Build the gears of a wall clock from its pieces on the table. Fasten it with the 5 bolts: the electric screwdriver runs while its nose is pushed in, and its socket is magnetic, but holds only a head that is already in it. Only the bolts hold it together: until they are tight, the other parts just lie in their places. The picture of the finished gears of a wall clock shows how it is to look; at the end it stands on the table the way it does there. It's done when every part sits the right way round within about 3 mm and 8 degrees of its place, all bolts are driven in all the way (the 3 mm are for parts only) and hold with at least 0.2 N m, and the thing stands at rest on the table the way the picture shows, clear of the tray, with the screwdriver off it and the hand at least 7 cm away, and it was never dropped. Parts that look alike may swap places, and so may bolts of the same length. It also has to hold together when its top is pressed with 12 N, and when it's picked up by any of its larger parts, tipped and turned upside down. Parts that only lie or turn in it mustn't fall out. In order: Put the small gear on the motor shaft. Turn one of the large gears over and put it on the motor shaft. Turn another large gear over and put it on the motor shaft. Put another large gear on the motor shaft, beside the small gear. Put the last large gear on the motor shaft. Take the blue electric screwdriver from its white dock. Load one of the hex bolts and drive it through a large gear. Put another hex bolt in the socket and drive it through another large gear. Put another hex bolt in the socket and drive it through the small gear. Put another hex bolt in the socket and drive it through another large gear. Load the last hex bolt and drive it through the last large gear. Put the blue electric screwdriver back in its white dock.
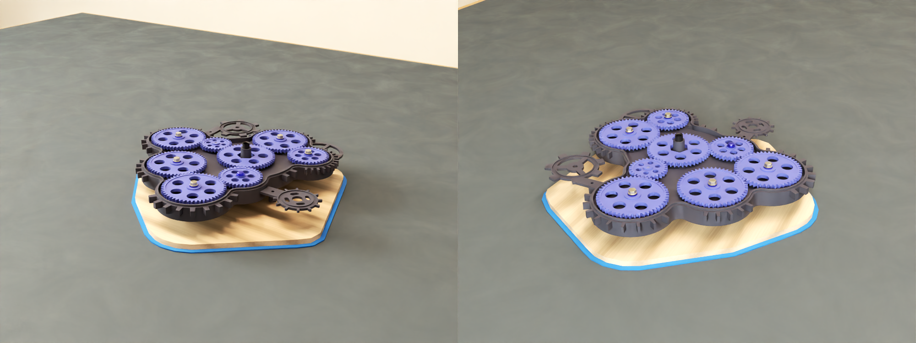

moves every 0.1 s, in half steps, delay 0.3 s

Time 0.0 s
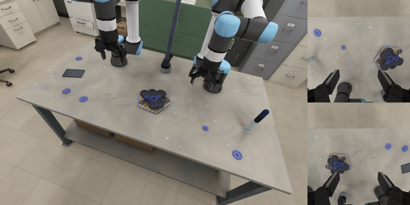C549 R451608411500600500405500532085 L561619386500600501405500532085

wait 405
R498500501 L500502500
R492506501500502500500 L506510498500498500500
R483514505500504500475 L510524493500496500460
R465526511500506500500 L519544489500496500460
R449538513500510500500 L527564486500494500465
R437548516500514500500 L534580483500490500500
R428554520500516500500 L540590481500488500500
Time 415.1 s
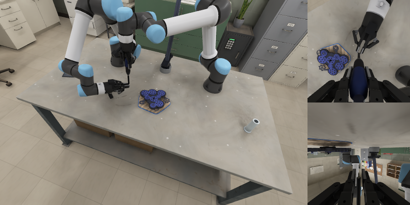C549 R460677444588518544455500589014 L463637445500600500426500567030

L500492500
hold
hold
L500498500
hold
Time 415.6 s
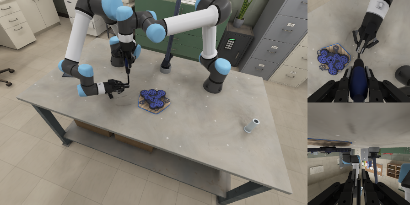C549 R460677444588518544455500589014 L463636445500600500426500567030

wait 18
R496500500 L507496501
R489500496 L514496503
R480498494495498504500 L529496496
R469496494489494509500 L545498487
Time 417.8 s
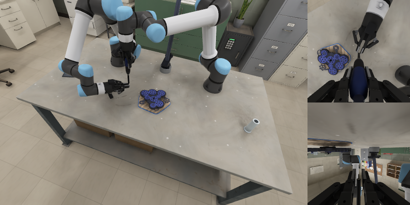C549 R460677444588518544455500589014 L463636445500600500426500567030

R459492496480488515500 L561500476500498500500
R452488501470484522500 L573504466500496500500
R449484507461480530500 L579506457
R446484510455476537500 L580508452500498500500
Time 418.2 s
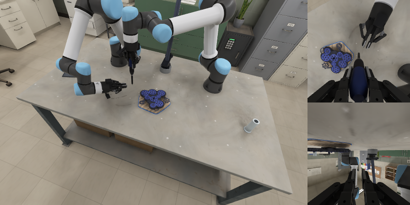C549 R453677443584527546451504587014 L473636442499600500425499567030

R446482510455476541500 L581510452499496498500
R445480513454478546500 L581510452
R444480511453480549500 L581510452499498498500
R446482510454482550500 L581510452499496498500
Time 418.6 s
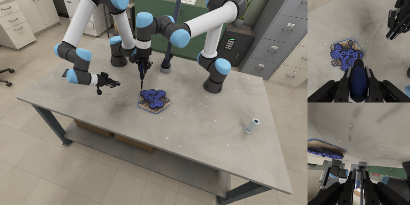C549 R441673444566561544435516574014 L491638432499600500424499565030

R446480510457484551500 L575514457
R446478510458488553500 L566518461499498498500
R452480510462490547500 L551520467
R460482509469492540500 L534522479500498500500
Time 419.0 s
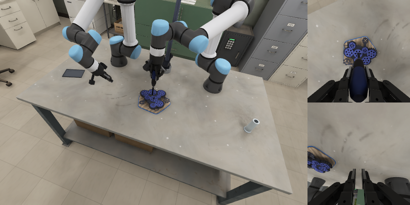C549 R431669446537588528422514561014 L507641423499600500422499563030

R473488507479496531500 L518520490
R483492505485498520500 L505512496
R492496501491498510500 L502506499
L500500500
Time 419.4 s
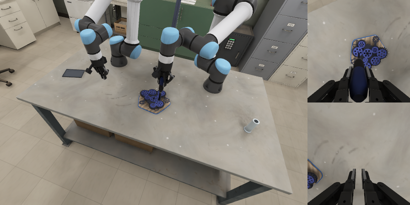C549 R421665448506600505416503554014 L517646417499600500422499562030

R500500500501500502500
hold
hold
R500500500
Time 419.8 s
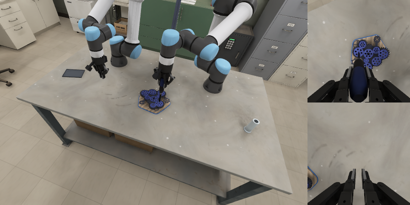C549 R419664449500600500415500553014 L517647417499600500422499562030

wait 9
L500500500
hold
L500502500
L502504499
L501506497
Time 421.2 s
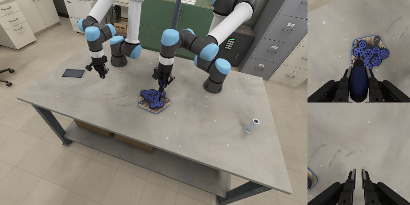C549 R419664449500600500415500553014 L517647417499600500422499562030

L499506498
L500508500
L501506502
hold
